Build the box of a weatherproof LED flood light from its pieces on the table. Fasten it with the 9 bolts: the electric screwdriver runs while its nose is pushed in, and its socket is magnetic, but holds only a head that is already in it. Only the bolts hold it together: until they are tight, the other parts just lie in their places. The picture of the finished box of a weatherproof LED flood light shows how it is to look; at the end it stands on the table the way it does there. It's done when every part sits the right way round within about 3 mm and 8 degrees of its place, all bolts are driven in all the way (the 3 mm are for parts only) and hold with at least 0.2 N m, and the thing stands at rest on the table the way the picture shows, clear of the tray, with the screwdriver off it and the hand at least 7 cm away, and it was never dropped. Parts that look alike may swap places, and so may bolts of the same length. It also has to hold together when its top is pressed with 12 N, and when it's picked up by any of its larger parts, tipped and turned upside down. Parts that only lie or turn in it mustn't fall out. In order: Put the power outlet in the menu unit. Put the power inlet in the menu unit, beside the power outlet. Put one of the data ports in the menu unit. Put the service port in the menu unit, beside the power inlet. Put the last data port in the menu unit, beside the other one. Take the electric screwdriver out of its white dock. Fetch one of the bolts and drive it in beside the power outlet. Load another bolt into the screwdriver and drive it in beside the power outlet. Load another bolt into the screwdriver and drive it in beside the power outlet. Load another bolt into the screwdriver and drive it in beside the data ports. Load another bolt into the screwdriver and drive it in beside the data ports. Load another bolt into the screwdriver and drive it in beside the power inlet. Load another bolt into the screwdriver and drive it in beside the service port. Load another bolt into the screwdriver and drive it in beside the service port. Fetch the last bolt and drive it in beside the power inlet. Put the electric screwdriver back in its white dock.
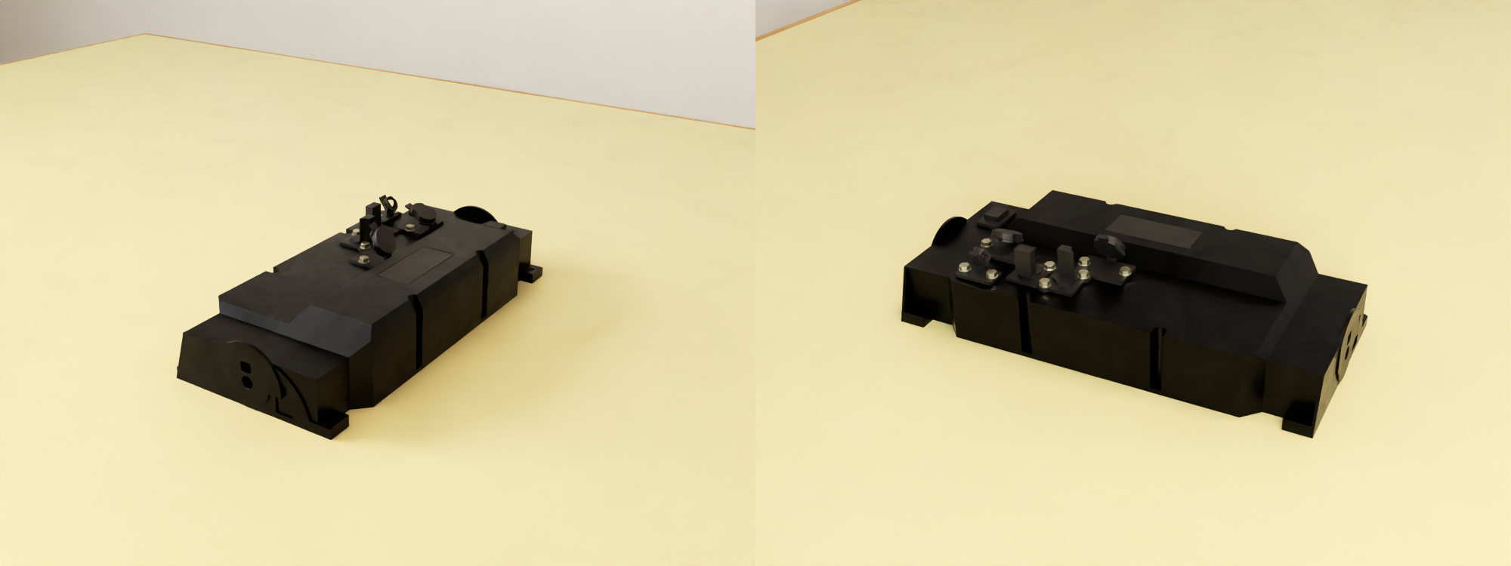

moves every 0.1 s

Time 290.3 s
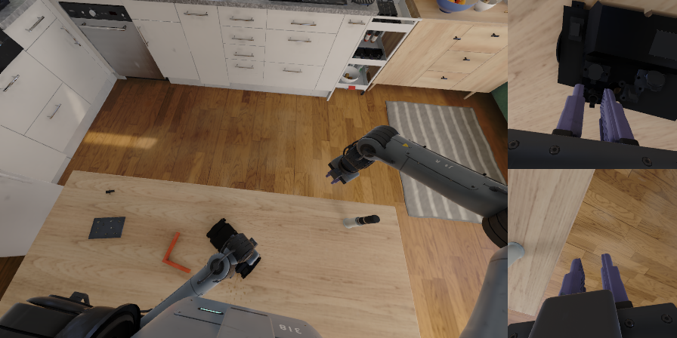C568 R586673312500600500451500587024e619570256 L498700238514598488430518569023e420642188 E510568

L500501501502500503500
L502501501504500504500
L502502500506500505500
L502502499507500507500
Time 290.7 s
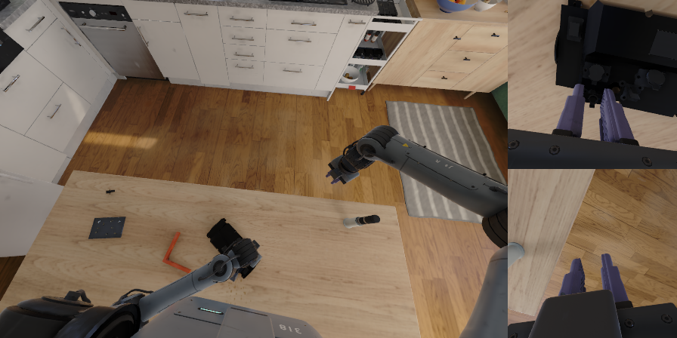C568 R586673312500600500451500587024e619570256 L499701238506600496429508570023e414644201 E510568

L502502499507500507500
L501503499505500505500
L501504499
L500504499
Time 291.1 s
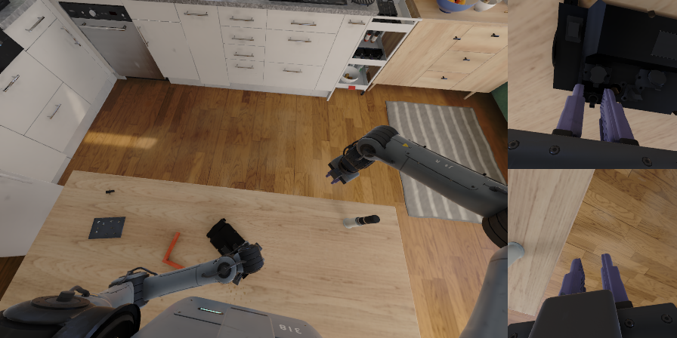C568 R586673312500600500451500587024e619570256 L499702238500600502428499570023e411645215 E510568

L500503500
L500502500
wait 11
L500500500500500500514
L500500500500500500507
hold
hold
hold
hold
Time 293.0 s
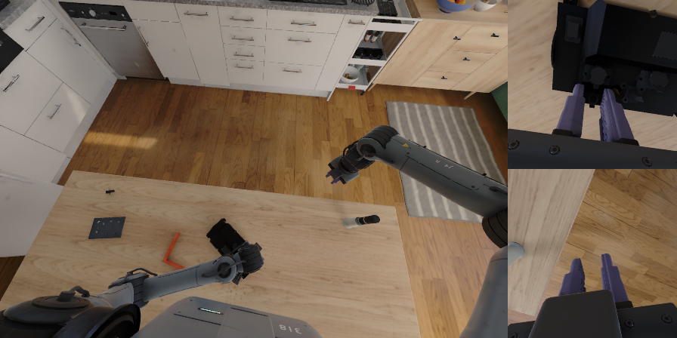C568 R586673312500600500451500587024e619570256 L499703238500600501428499570023e411645214 E510568

hold
hold
hold
L500498499
L500494499
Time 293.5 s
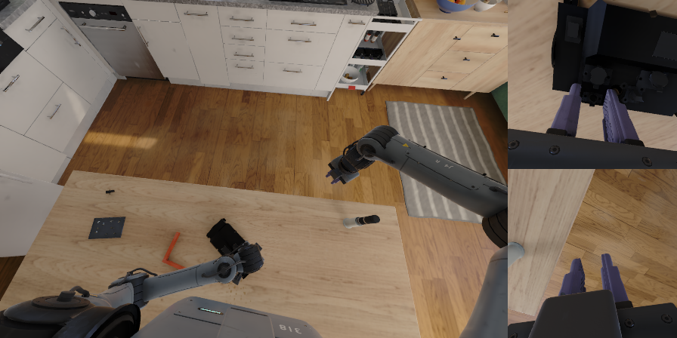C568 R586673312500600500451500587024e619570256 L499703238500600501428499570030e411645214 E510568

L500488500
L500483501
L500481501
L500481501
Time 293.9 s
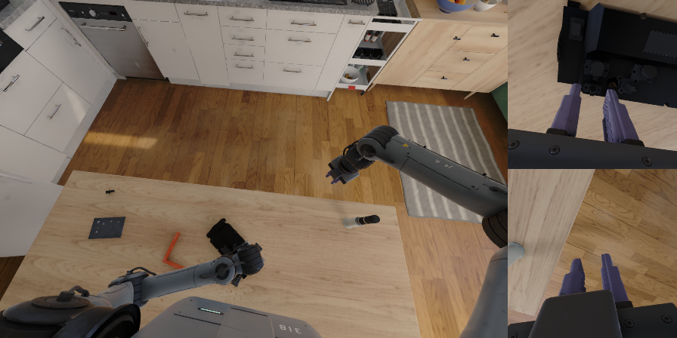C568 R586673312500600500451500587024e619570256 L499696238500600501428499570030e411645215 E510568

L500484500
L500490500
L500496500
hold
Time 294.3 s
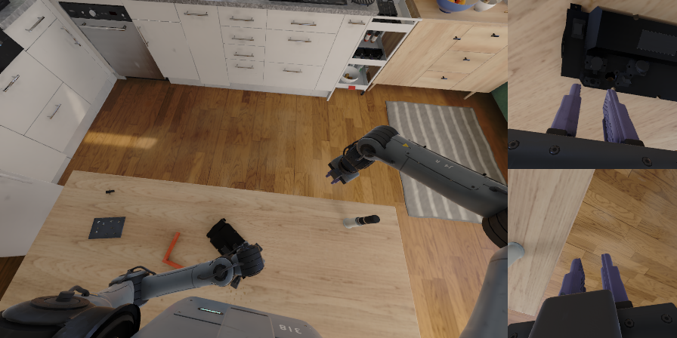C568 R586673312500600500451500587024e619570256 L499691238500600501428499570030e411645216 E510568

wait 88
L500500500500500500526
L496500502500501501500
L490500504
L480501507499501502500
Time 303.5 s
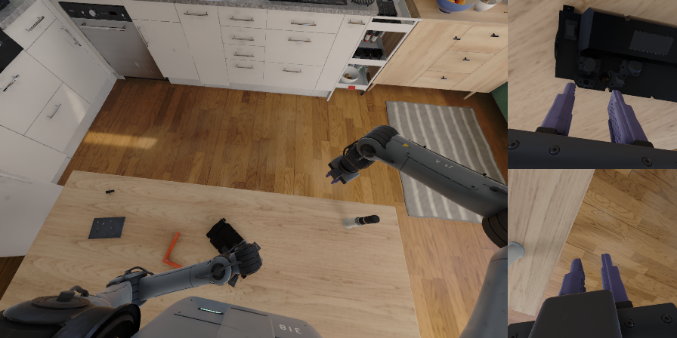C568 R586673312500600500451500587024e619570256 L496691239499600501429498570050e410645215 E510568

L470501510499502502500
L462501514499503503500
L456501517499503504500
L454501518499503504500
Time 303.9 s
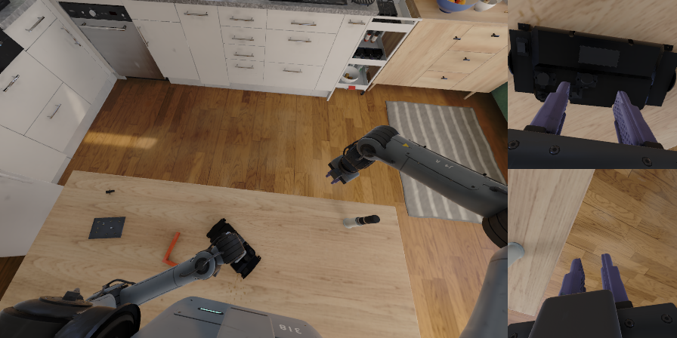C568 R586673312500600500451500587024e619570256 L479692246494600499432497573056e401641208 E510568

L454500517498503503500
L454500517498503503500
L453501517499503504500
L452500517499503504500
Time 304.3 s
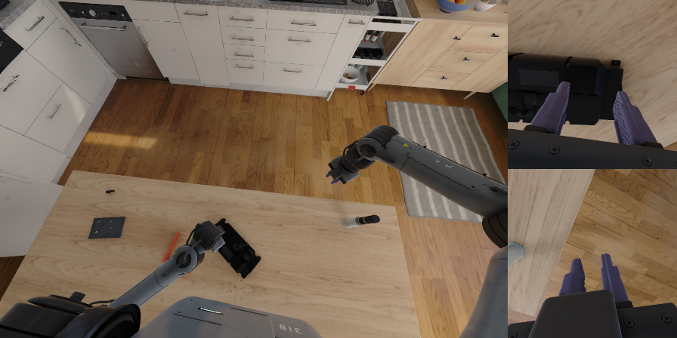C568 R586673312500600500451500587024e619570256 L458692253490599497436496577056e397636196 E510568

L452500517499503504500
L453501517499503504500
L453501517498503504500
L453501517498503504500
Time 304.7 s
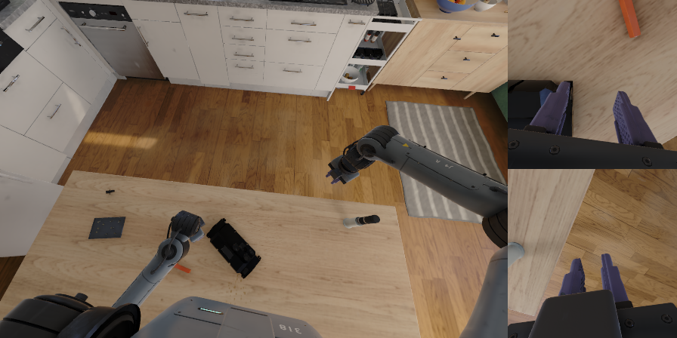C568 R586673312500600500451500587024e619570256 L437692260484599494440495580056e400634186 E510568

L453501517498503504500
L454501517498503504500
L454502518499503504500
L454503519499503504500
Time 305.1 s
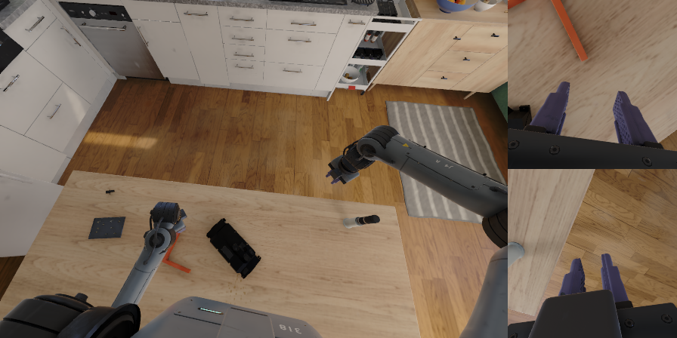C568 R586673312500600500451500587024e619570256 L416692268479597493444494583056e406635184 E510568

L455503519498503504500
L456502519498503504500
L457502518498503504500
L457501517498502504500
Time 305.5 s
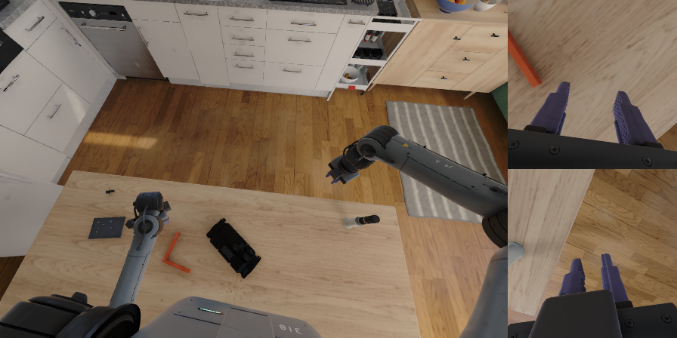C568 R586673312500600500451500587024e619570256 L397694275473596490448494585056e409639190 E510568

L456501516498503503500
L454500517498503503500
L453500518498503504500
L453500519498503504500
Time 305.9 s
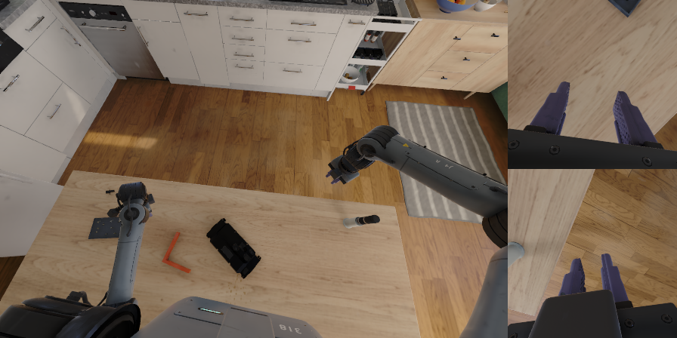C568 R586673312500600500451500587024e619570256 L376694283468594488452495588056e408642199 E510568

L453501519498503503500
L455501519498503503500
L455500518498503504500
L453500518498503504500
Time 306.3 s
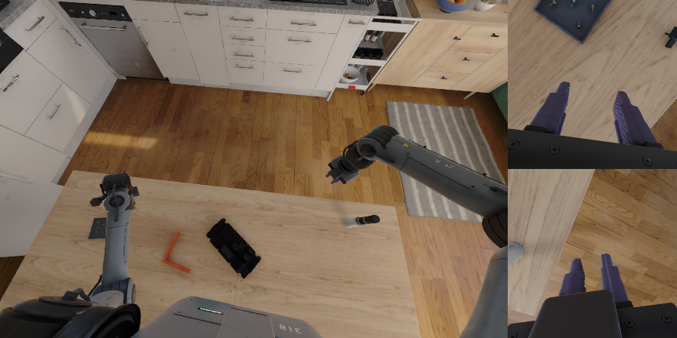C568 R586673312500600500451500587024e619570256 L356694291463592486456496590056e403642211 E510568

L453500518498503503500
L453500518498503503500
L454500518498503504500
L455500518497503504500
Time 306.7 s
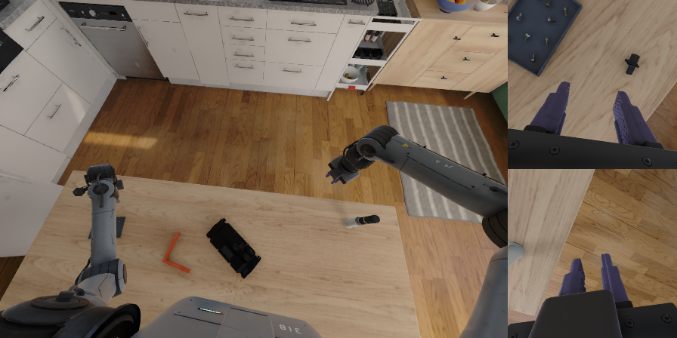C568 R586673312500600500451500587024e619570256 L335694299458590484460498592056e395639223 E510568

L455499518497503503500
L459499517498502503500
L464500515499502503500
L473501511499502502500
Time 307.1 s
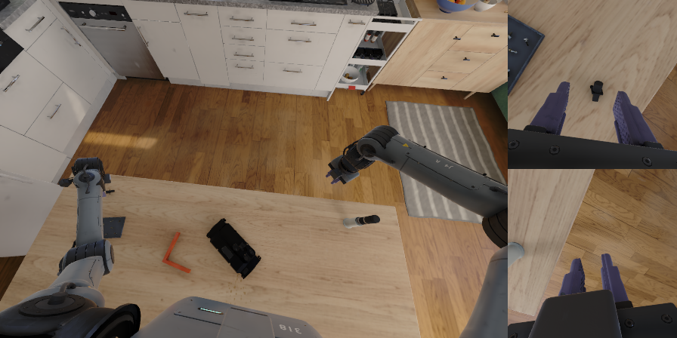C568 R586673312500600500451500587024e619570256 L318694306455587483463499593056e387632237 E510568

L483501507
L492500503500501501500
hold
hold
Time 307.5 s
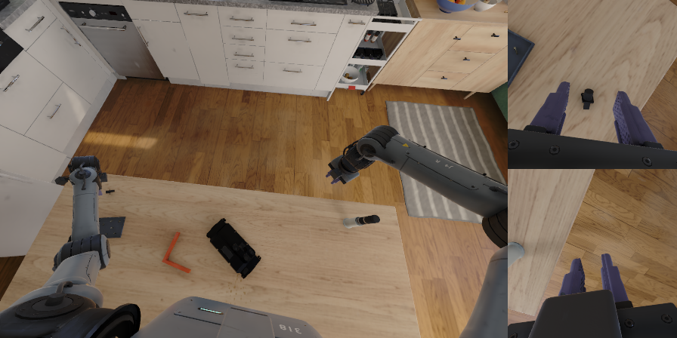C568 R586673312500600500451500587024e619570256 L315694307454587483464499593056e385629240 E510568

hold
hold
L500501500
hold
hold
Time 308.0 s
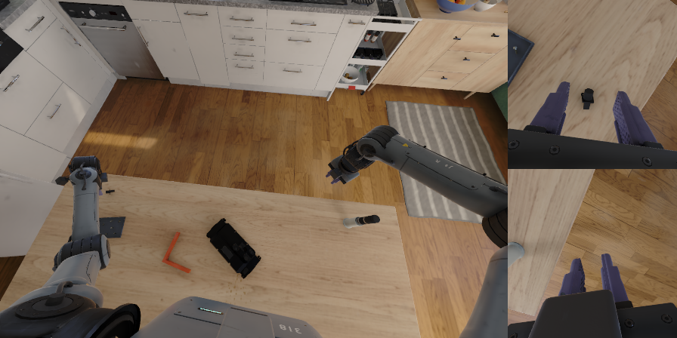C568 R586673312500600500451500587024e619570256 L315694307454587483464499593056e385629240 E510568

hold
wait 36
L499502500
L497508500
L495517500
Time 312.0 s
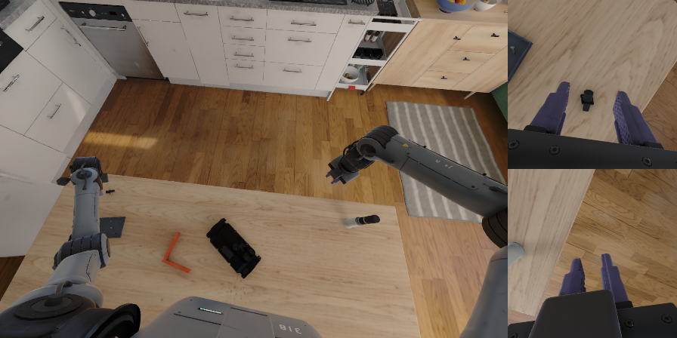C568 R586673312500600500451500587024e619570256 L314697307454587483464499593056e385629241 E510568

L493525498
L493527496
L494522495
L497514497
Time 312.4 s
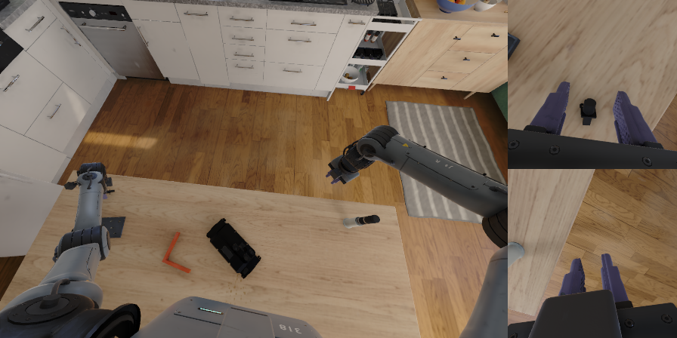C568 R586673312500600500451500587024e619570256 L311707306454587483464500593056e385627246 E510568

L499506499
hold
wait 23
L500500500500500500460
L500500500500500500460
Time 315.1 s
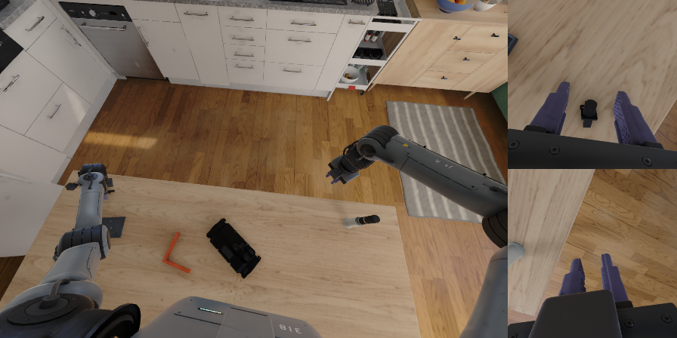C568 R586673312500600500451500587024e619570256 L311708305454587483464499593056e385627247 E510568

L500500500500500500460
L500500500500500500460
L500500500500500500461
hold
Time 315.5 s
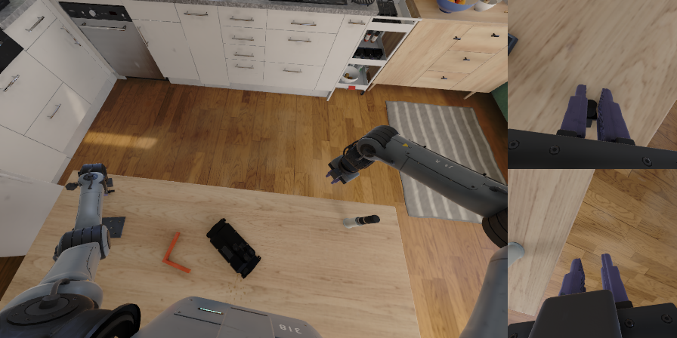C568 R586673312500600500451500587024e619570256 L311708305454587483464499593015e385627247 E510568

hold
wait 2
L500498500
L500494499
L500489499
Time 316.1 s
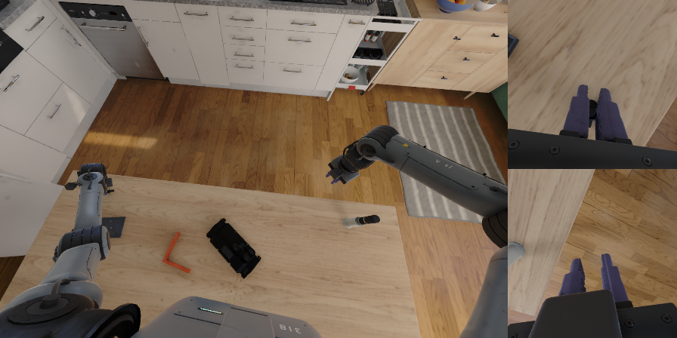C568 R586673312500600500451500587024e619570256 L311707305454587483465499593014e385627246 E510568

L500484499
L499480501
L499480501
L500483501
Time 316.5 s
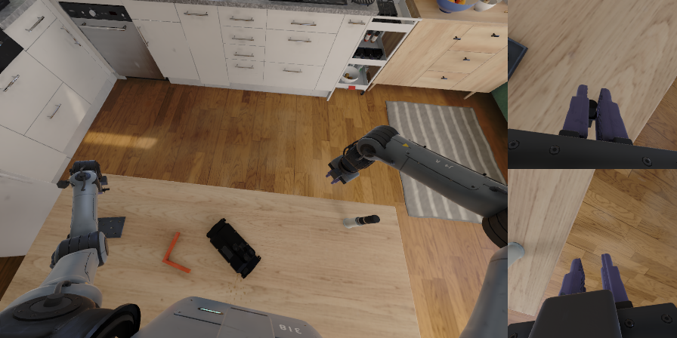C568 R586673312500600500451500587024e619570256 L311700305454587483465499593015e384628242 E510568

L500489500
L500495500
hold
hold
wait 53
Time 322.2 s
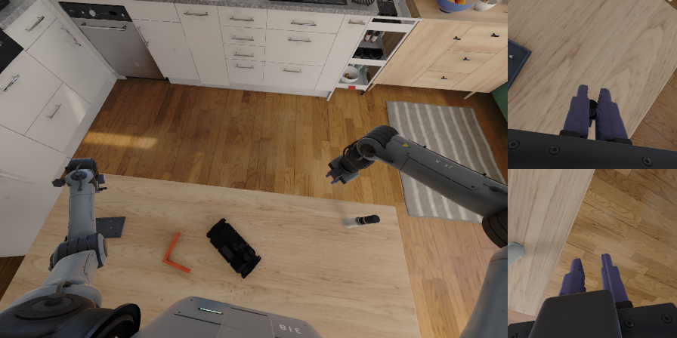C568 R586673312500600500451500587024e619570256 L311696306454587483464499593014e384628241 E510568

R498500500500499501500 L502499500
R492499500499498503500 L507499500501500500500
R485498501497498506500e495498506 L515498500502500499500
R475497502494496510500 L526497500504500498500
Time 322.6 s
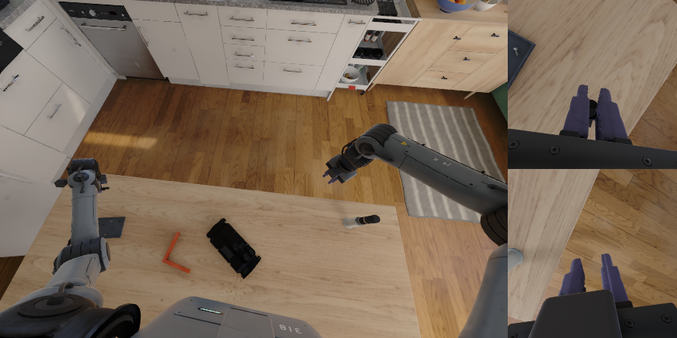C568 R581672312493600496448500585024e618570257 L316695306454588485465497593014e385630238 E510568

R464494503493494514500 L535495500506500497500
R454492502491493518500 L543494499507500496500
R449491502490493520500 L547494499507499495500
R449490502491493521500 L548496499507499495500
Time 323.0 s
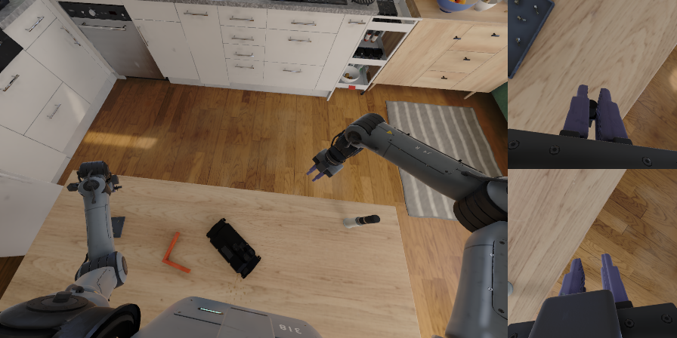C568 R560668313468593481440496580024e610572264 L335692305460591495464489593014e394638228 E510568

R450489502492493521500 L548496500508499495500
R449489502492493522500 L550497500508499495500
R447488502492494523500 L551496501507499495500
R447488502492494524500 L550496500507500495500
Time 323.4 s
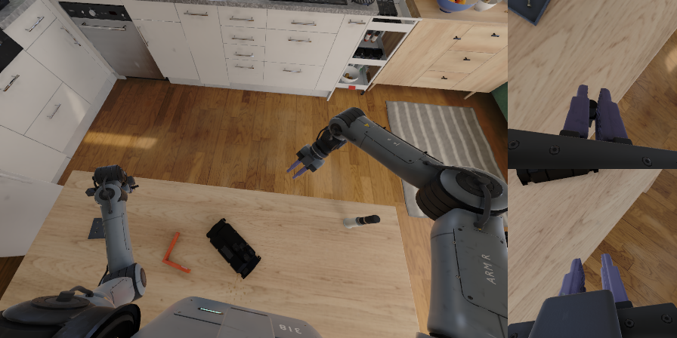C568 R537663314442574466435484575024e599578271 L357690306466594505462481590014e407644220 E510568

R449489503493494523500 L549496500507500495500
R451491502494495521500 L549496500507499495500
R455493500495497518500 L549495501508499495500
R461499495497498514500 L549496500507500495500
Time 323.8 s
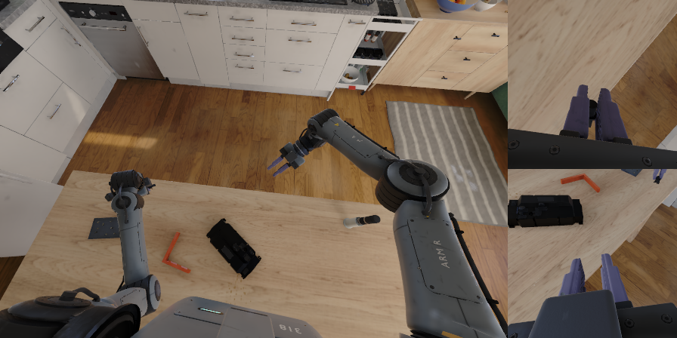C568 R516660314426551456437471572024e582583277 L379688305473595516459474587014e418647212 E510568

R468505491498498509500 L549496500507500495500
R475508490499499505500 L549495501507499494500
R481509491 L548494501507499494500
R489508494 L547494501507500495500
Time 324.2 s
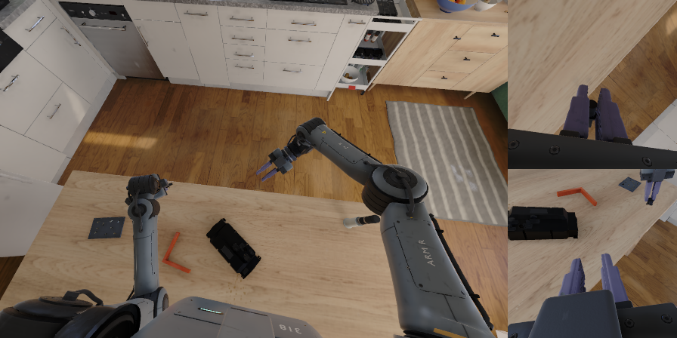C568 R506663310424545454438468572024e577589277 L400686306480595526456468584014e426647204 E510568

R493505496 L545494501507500495500
R496503498 L546494502507499494500
L549494501507499494500
L548494500507500494500
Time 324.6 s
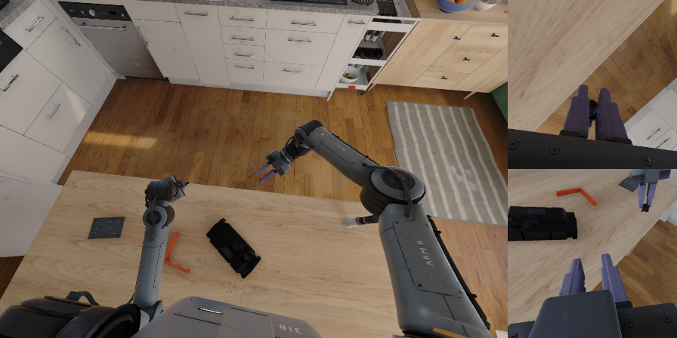C568 R505664309424546454438468572024e577591276 L421683306488592536452463580014e424645198 E510568

L547494500507500494500
L549494501507500494500
L548493500506500494500
L548493500506500493500e473493514
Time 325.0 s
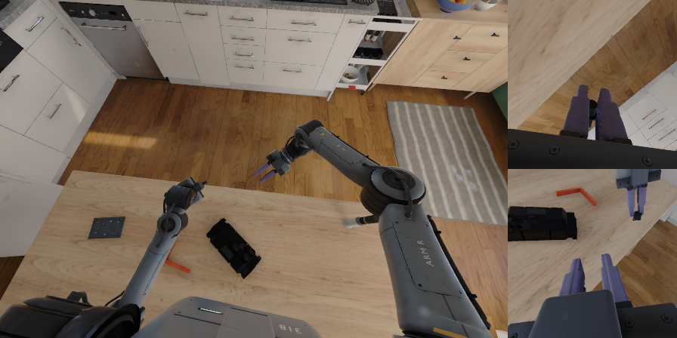C568 R505664309423546454438468572024e577591276 L439680306494590544449460576014e411643198 E510568

L549493501507500493500
L550494500507500493500
L549493500506500494500e470493552
L552493500506500493500
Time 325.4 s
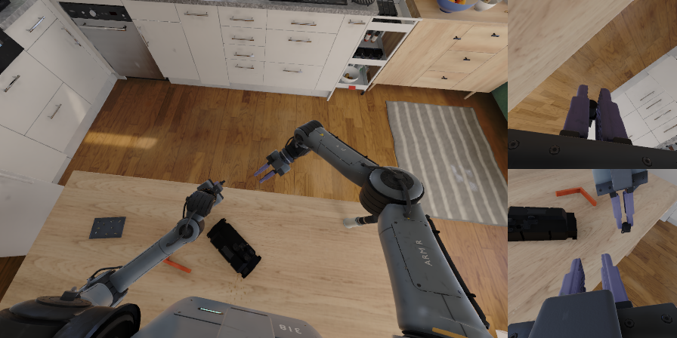C568 R505665309423546454438468572024e577591276 L464678306504584554444457571014e396639216 E510568

L551494500506500493500
L549495499506500494500
L549495498505500494500
L543495498505500495500
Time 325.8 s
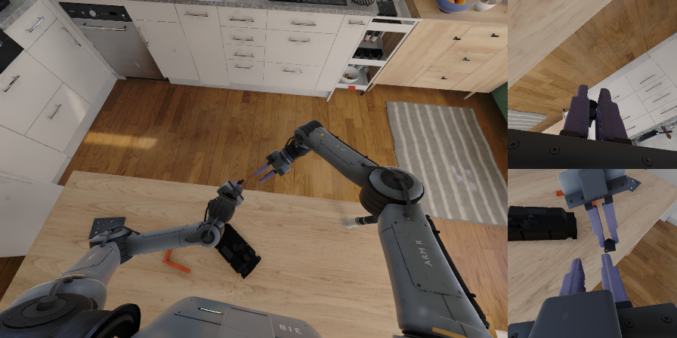C568 R505665309424546454438468572024e577591276 L485675306511578562439456566014e398636245 E510568

L537496497504501495500
R500500500 L525496499503501497500
L515497499501500498500
L507498500
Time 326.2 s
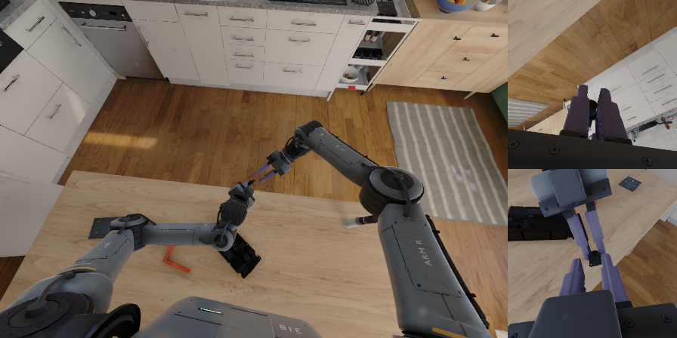C568 R505665309424546454438468572024e577591276 L494674305515575565437457565014e407636255 E510568

hold
hold
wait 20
R497502498
R490506494
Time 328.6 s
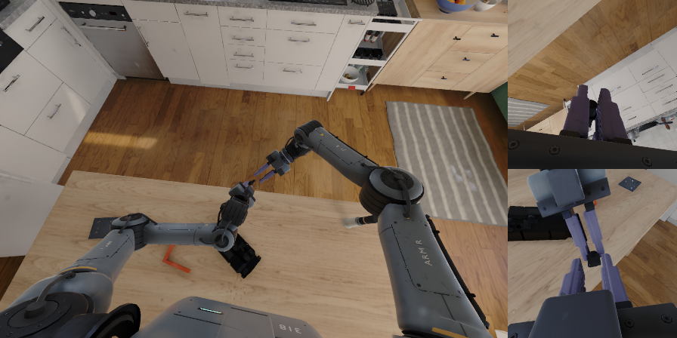C568 R504665309424546454438468572024e577591276 L495674305515575564437457565014e407636256 E510568

R484510490500501501500
R486508491
L500500500
L500500501
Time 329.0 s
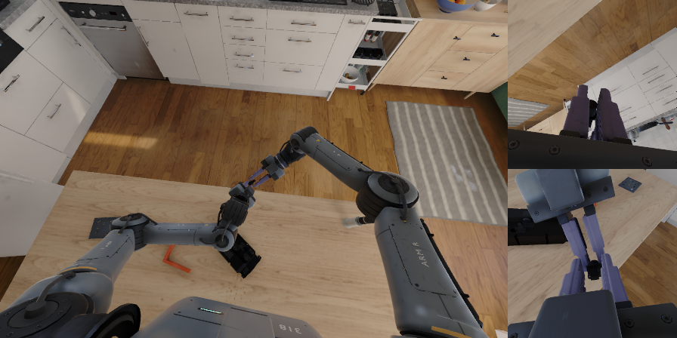C568 R499668306423545455439467572024e577595275 L495674305515575564437457565014e407636256 E510568

hold
hold
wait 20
R500500500500500500476
hold
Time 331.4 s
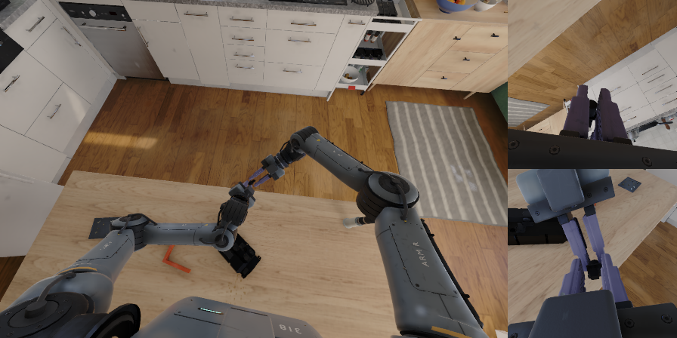C568 R500668306423545455439467572024e577595275 L494674305515575564437457565014e407636255 E510568

hold
hold
hold
hold
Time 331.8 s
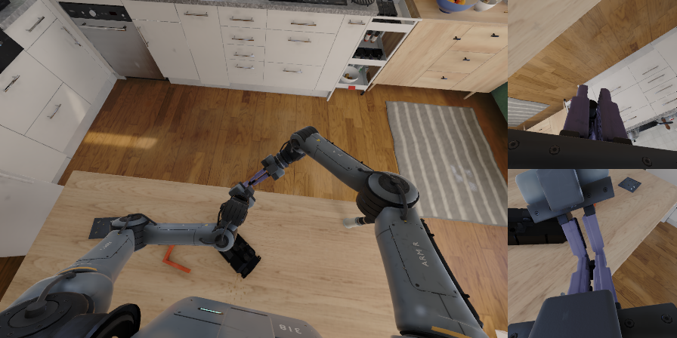C568 R500668306423545455439467572009e577595275 L495674305515575564438457565014e407636255 E510568

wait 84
L500500500500500500514
L500500500500500500510
hold
hold
hold
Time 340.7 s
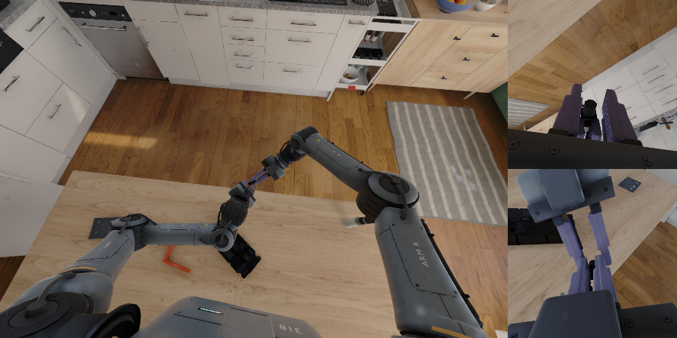C568 R500668306423545455439467572009e577595275 L495674305515575564438457565028e407636255 E510568

hold
hold
L499499499
L499496497
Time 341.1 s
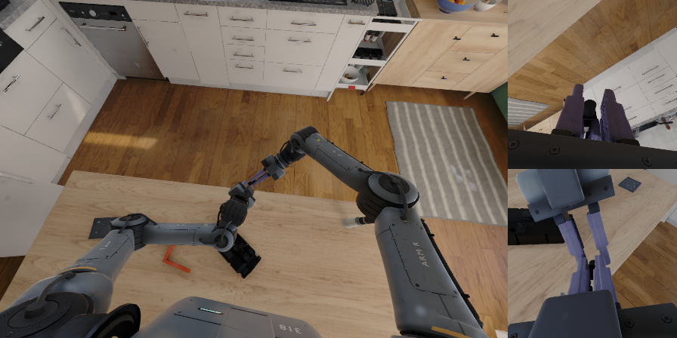C568 R500668306423545455439467572009e577595275 L494674305515575564438457565024e407635256 E510568

L500493494e505489523
L501491493500500499500e508474546
L501489492
L498489493e511447563
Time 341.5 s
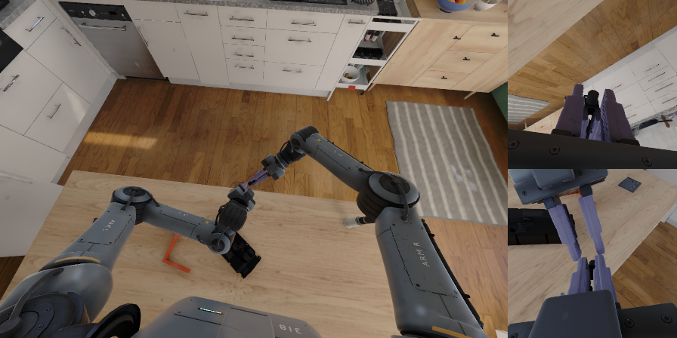C568 R500668306423545455439467572009e577595275 L495669302516574565437457565024e410624274 E510568

L496489493500500501500
L496490490
L494488492498502503500e499475516
L491486496497505505500e480495496
